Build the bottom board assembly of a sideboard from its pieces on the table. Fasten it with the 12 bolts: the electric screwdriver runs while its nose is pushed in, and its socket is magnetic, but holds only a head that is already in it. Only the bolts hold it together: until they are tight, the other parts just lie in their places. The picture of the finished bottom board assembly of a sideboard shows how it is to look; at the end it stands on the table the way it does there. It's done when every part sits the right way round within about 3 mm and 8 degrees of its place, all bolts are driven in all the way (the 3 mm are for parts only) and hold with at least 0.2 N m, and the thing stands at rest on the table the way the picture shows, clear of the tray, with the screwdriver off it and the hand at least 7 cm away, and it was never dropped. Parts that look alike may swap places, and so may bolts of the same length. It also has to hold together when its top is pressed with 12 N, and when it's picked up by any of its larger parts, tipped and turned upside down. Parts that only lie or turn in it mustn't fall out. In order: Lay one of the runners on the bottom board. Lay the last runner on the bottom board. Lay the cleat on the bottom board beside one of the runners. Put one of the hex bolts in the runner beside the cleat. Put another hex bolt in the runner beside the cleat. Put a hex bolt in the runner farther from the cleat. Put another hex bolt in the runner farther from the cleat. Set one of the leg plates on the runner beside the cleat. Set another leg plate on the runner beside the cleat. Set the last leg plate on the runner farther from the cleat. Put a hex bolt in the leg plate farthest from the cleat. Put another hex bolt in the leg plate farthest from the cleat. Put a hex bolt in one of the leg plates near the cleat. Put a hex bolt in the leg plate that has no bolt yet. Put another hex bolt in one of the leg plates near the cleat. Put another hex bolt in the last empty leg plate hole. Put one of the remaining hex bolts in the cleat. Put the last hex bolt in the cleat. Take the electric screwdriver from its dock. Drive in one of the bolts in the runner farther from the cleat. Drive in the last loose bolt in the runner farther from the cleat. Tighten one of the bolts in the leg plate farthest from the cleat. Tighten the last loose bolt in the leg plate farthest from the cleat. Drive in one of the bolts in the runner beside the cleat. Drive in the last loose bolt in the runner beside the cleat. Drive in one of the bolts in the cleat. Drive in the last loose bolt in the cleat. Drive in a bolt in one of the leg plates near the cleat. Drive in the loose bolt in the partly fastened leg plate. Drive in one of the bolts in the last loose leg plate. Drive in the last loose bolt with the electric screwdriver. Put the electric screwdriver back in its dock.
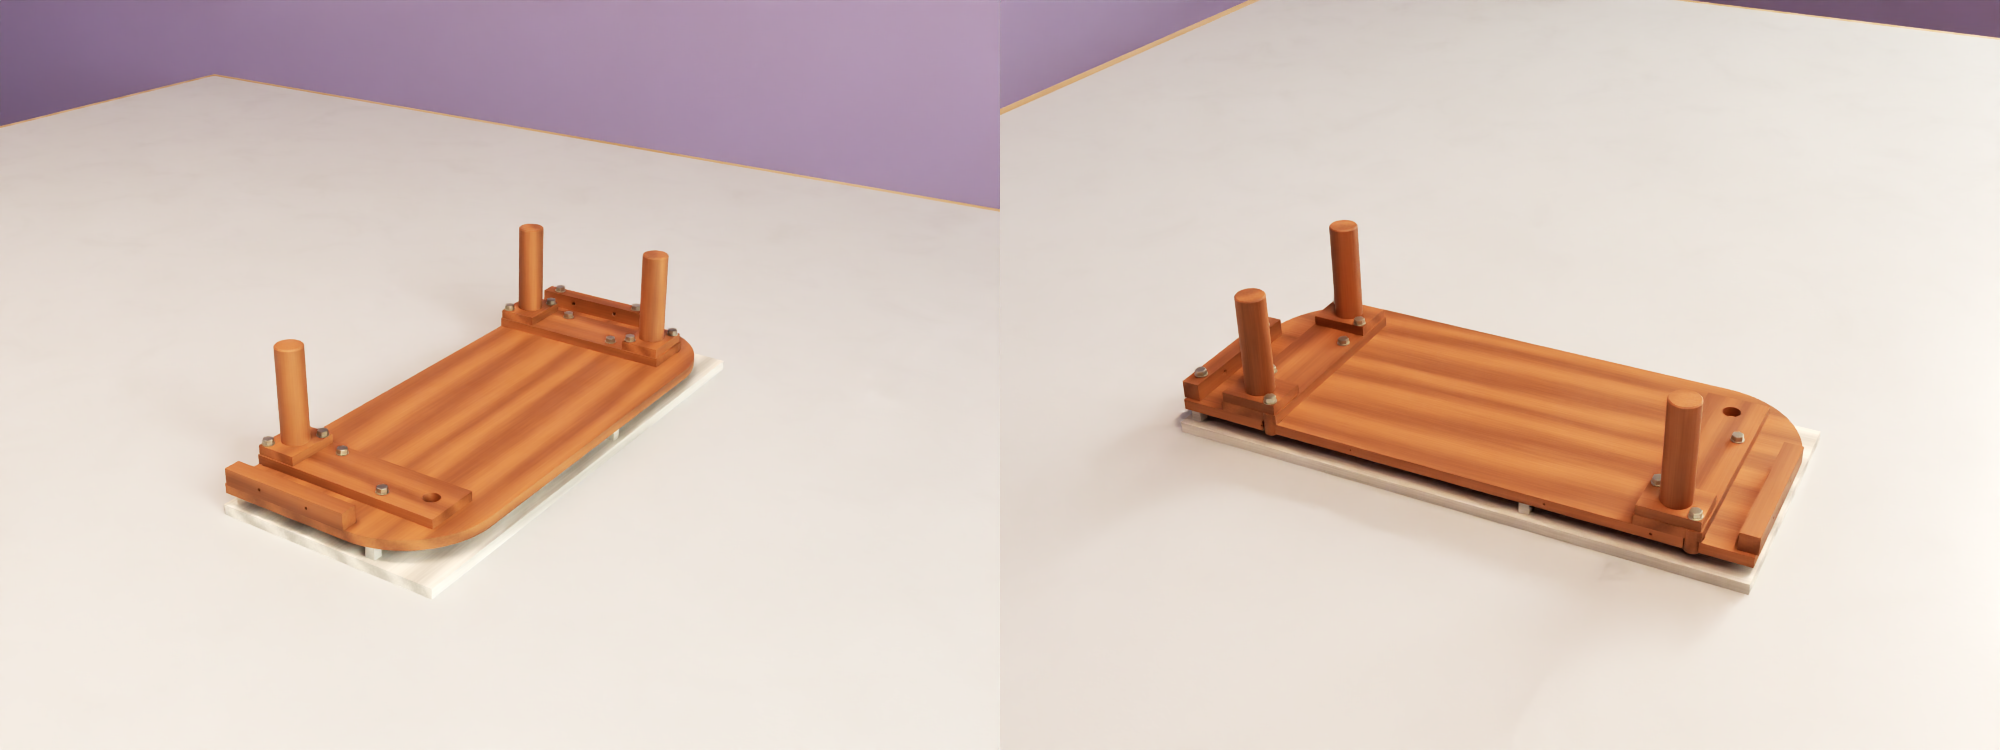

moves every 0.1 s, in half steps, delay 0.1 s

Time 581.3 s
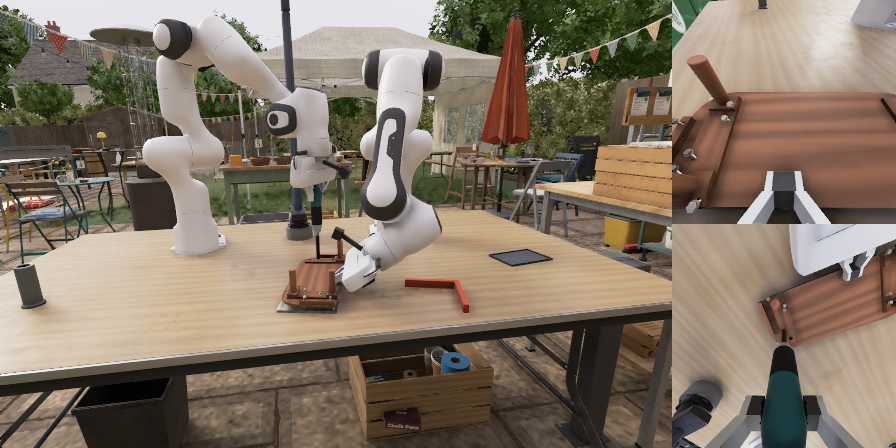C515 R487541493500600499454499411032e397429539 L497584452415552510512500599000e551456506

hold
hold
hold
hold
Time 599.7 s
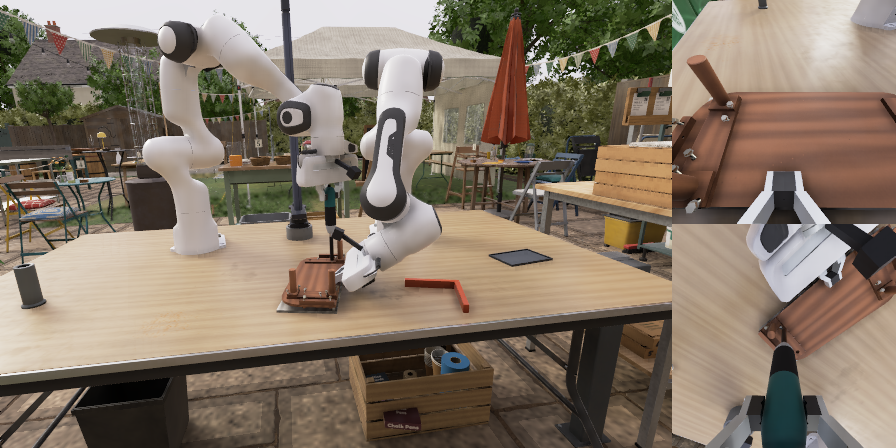C515 R497540487500600499427500432032e404431532 L497584452415552510512500599000e551456506

hold
hold
R500508500
hold
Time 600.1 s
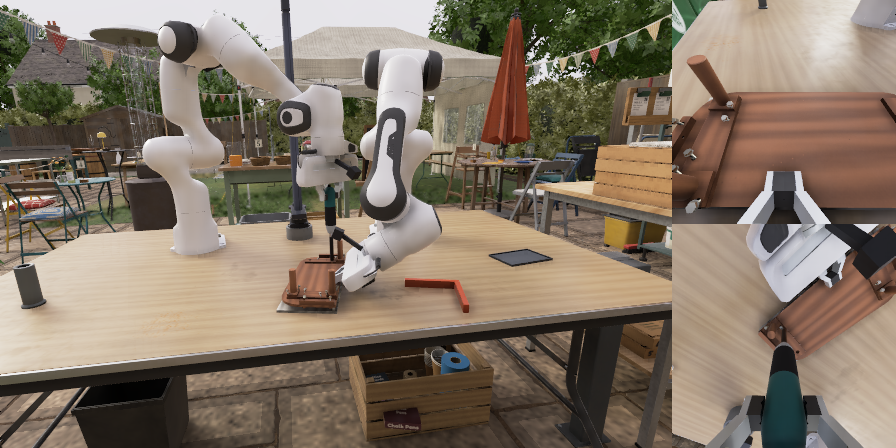C515 R497540487500600499427500432032e404431532 L497584452415552510512500599000e551456506

hold
hold
hold
R500508500
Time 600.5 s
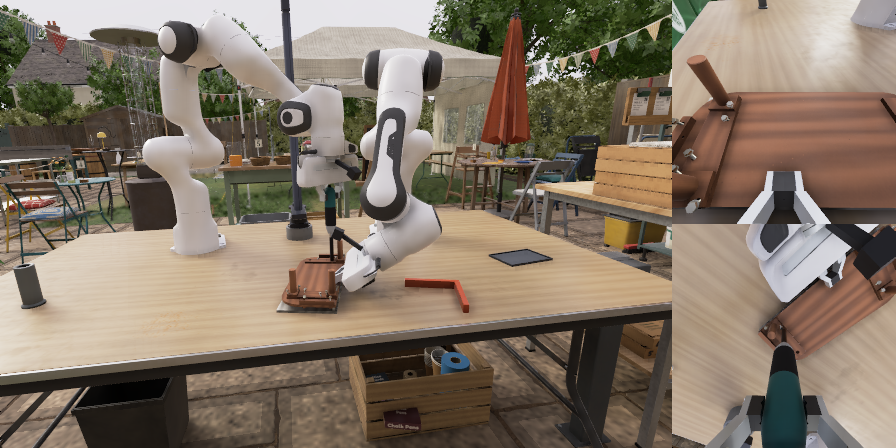C515 R497540487500600500427500432032e404431532 L497584452415552510512500599000e551456506

hold
R499508498
hold
hold
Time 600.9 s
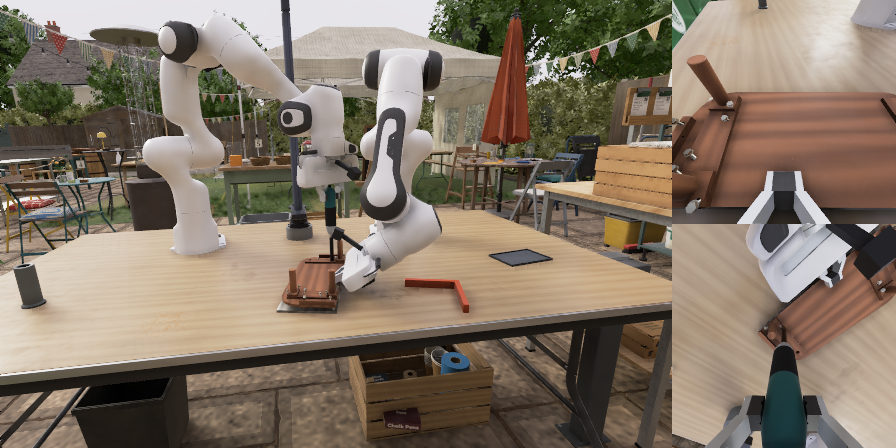C515 R498541487500600500427500431032e404431532 L497584452415552510512500599000e551456506

hold
R499506503
hold
hold
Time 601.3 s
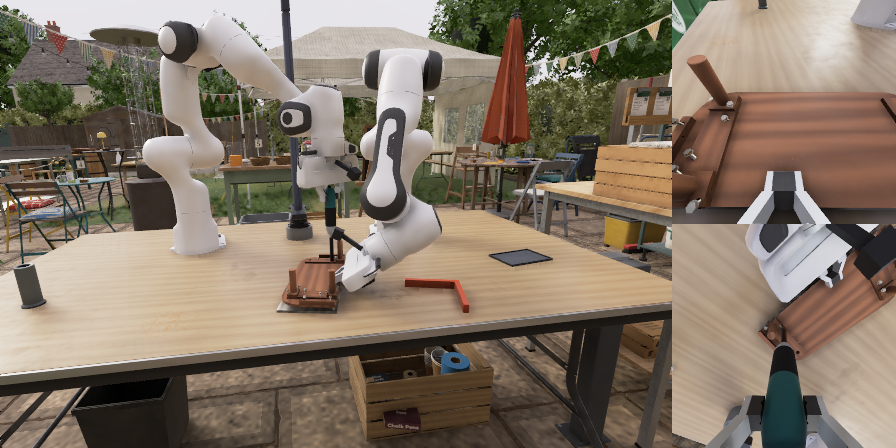C515 R497541487500600500427500432032e404431532 L497584452415552510512500599000e551456506

R500508500
hold
hold
hold
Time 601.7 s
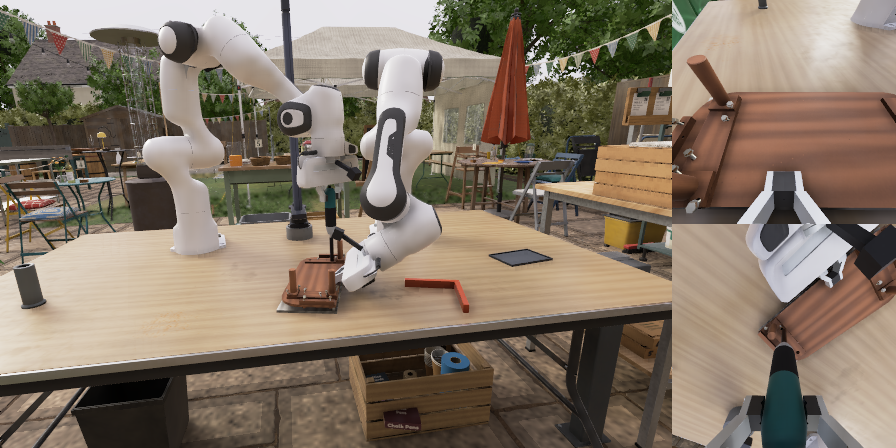C515 R498541487500600500427500432032e404431532 L497584452415552510512500599000e551456506

hold
hold
hold
hold
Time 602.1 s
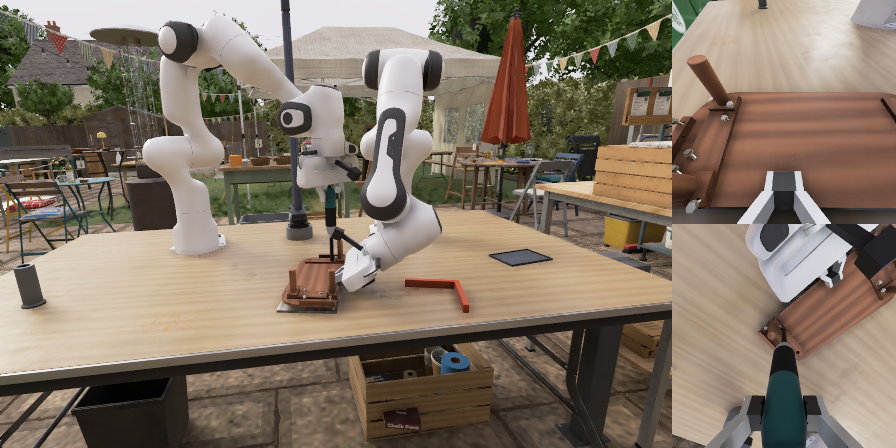C515 R498541487500600500427500432032e404431532 L497584452415552510512500599000e551456506

hold
hold
hold
hold
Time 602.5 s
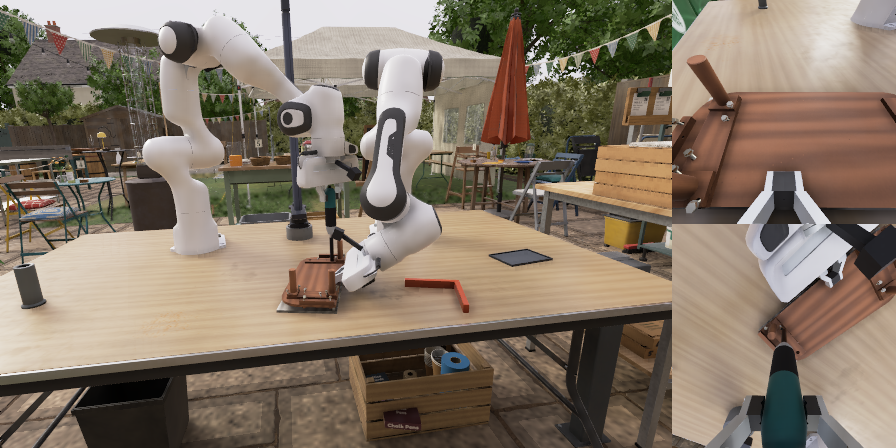C515 R498541487500600500427500432032e404431532 L497584452415552510512500599000e551456506

hold
hold
hold
hold
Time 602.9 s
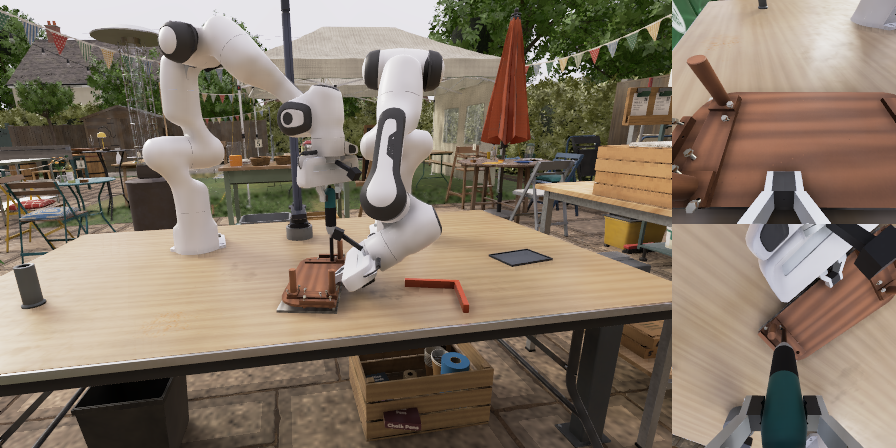C515 R498541487500600500427500432032e404431532 L497584452415552510512500599000e551456506

hold
hold
hold
hold
